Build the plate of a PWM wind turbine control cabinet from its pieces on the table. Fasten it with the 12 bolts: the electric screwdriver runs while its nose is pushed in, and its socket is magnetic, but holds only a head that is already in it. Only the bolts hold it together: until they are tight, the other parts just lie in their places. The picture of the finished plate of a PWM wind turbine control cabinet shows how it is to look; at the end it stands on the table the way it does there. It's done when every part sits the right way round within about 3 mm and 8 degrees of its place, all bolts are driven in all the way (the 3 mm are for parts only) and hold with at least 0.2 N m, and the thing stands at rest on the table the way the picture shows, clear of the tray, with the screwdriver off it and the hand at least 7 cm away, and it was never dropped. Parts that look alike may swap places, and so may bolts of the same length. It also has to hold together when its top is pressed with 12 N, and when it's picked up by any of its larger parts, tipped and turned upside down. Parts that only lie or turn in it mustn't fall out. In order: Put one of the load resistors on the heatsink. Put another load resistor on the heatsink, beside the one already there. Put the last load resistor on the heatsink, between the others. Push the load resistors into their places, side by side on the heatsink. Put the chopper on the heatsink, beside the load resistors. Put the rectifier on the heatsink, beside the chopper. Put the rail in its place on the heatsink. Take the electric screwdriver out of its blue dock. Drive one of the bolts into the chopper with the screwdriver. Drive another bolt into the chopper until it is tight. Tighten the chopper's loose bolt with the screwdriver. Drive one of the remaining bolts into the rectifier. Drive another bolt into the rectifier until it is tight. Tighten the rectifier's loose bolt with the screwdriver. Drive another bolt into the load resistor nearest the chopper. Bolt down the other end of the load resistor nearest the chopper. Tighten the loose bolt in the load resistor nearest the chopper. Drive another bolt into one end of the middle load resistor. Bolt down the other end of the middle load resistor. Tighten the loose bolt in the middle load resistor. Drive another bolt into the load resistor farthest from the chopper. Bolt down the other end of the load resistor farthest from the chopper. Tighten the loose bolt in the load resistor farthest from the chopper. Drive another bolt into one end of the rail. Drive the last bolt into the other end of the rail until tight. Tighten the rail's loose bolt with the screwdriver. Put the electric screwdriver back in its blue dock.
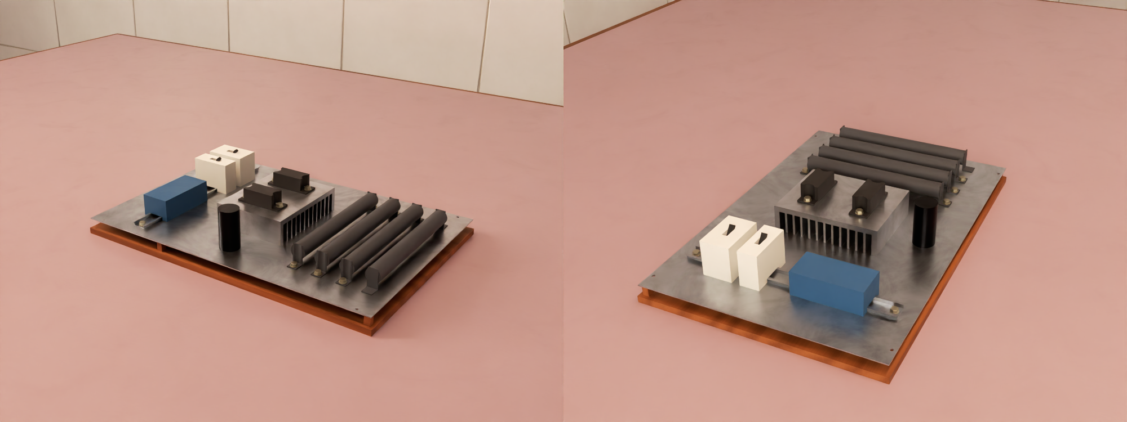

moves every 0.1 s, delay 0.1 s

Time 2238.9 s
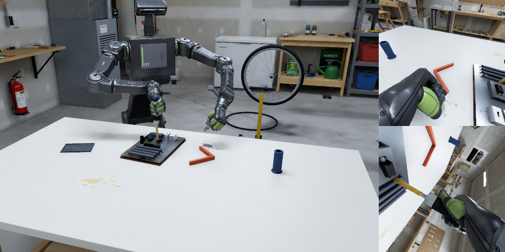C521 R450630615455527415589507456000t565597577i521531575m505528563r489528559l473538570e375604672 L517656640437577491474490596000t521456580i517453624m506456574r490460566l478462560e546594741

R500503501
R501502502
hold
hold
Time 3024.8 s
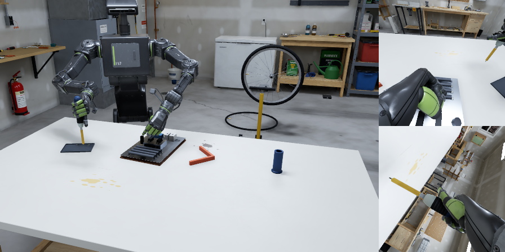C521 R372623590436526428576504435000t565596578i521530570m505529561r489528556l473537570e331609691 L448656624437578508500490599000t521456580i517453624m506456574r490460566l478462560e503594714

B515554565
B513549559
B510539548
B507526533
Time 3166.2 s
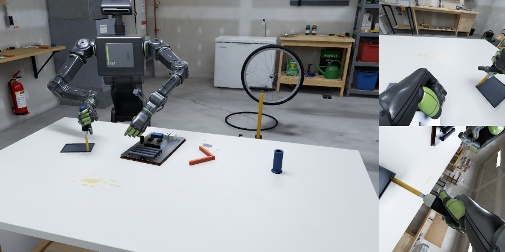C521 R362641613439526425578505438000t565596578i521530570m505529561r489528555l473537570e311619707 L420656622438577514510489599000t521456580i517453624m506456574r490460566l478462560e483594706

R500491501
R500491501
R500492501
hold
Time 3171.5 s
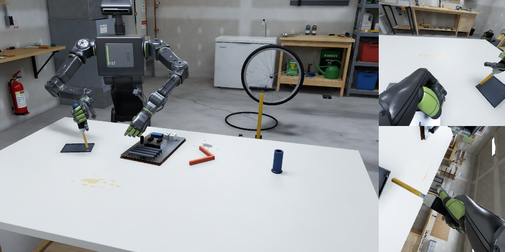C521 R354640615441535427575490434000t565596578i521530570m505529561r489528555l473537570e305621711 L420656622438577514510490599000t521456580i517453624m506456574r490460566l478462560e483594706

R480509506498504483500
R480510506498504484500
R481512507498505484500
R482513508498505483500
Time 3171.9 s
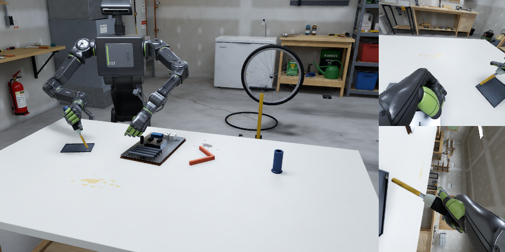C521 R346646617447547429566470431000t565596578i521530570m505529561r489528555l473537570e299624718 L420656622438577514510490599000t521456580i517453624m506456574r490460566l478462560e483594706

R483514509497504484500
R484515509497504484500
R485516509498504483500
R486517509498504483500e498509515
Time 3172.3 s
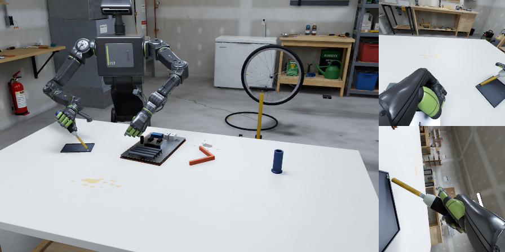C521 R339653620455557431552453428000t565596578i521530570m505529561r489528555l473537570e295629727 L420656622438577514510490599000t521456580i517453624m506456574r490460566l478462560e483594706

R487518509497505484500
R488517508497505485500
R491516508498504486500
R493514507498503487500
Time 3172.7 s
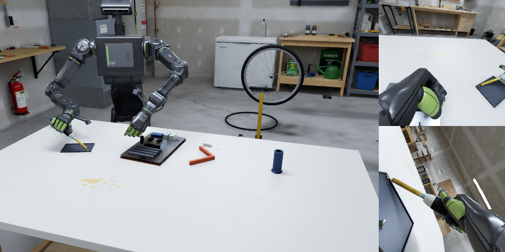C521 R333662623465564431534440428000t565596578i521530570m505529561r489528555l473537570e295634734 L420656622438577514510490599000t521456580i517453624m506456574r490460566l478462560e483594706

R496512506499503489500
R497508504499502492500
hold
hold
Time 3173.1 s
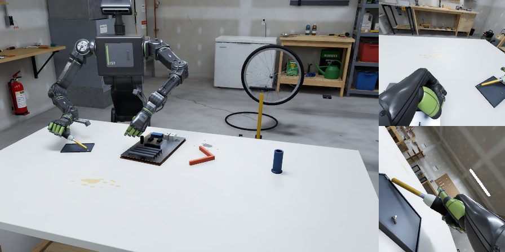C521 R331668626474567431520434428000t565596578i521530570m505529561r489528555l473537570e296637739 L420656622438577514510490599000t521456580i517453624m506456574r490460566l478462560e483594706

hold
hold
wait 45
R501500501
R503501501500501500500
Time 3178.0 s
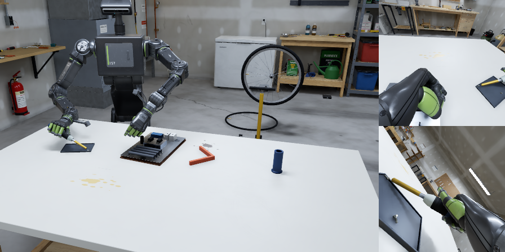C521 R331668626474567431520434428000t565596578i521530570m505529561r489528555l473537570e296637739 L420656622438577514510490599000t521456580i517453624m506456574r490460566l478462560e483594706

R504502501
R504502500
R502503500
R501503500e502499496
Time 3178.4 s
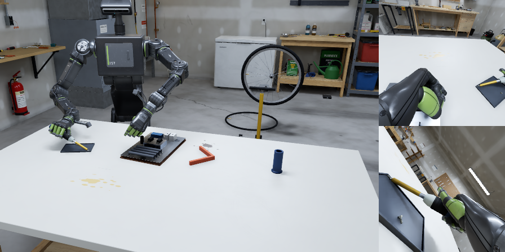C521 R333670625473567431520434428000t565596578i521530570m505529561r489528555l473537570e298638739 L420656622438577514510490599000t521456580i517453624m506456574r490460566l478462560e483594706

hold
R501500501
R501500500
R501500499
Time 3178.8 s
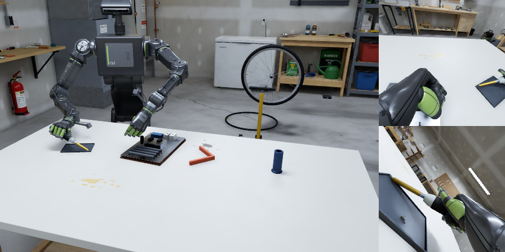C521 R333671625474567431519433428000t565597578i521530570m505529561r489528555l473537570e299638738 L420656622438577514510490599000t521456580i517453624m506456574r490460566l478462560e482594706

hold
hold
R500499500500501501500
hold
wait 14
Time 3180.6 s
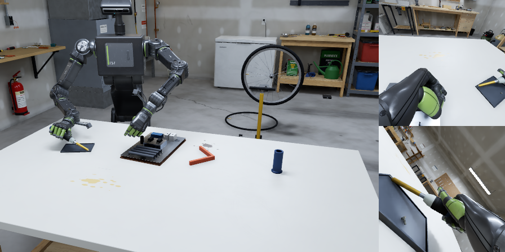C521 R333671625474567431519433428000t565597578i521530570m505529561r489528555l473537570e299638738 L420656622438577514510490599000t521456580i517453624m506456574r490460566l478462560e482594706

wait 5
R500499500501502501500
R500500501504503500500
R500500502506504499500
R500500502507505499500
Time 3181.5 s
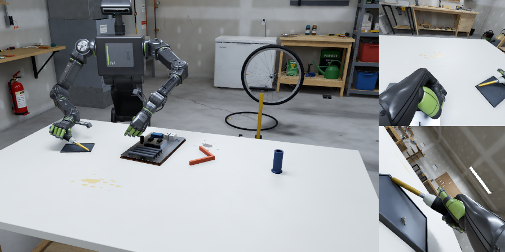C521 R333671625474569433518435426000t565597578i521530570m505529561r489528555l473537570e299638737 L420656622438577514510490599000t521456580i517453624m506456574r490460566l478462560e482594706

R500500502507505499500
R500500503507505499500
R500500503506505499500
R500499504505504500500
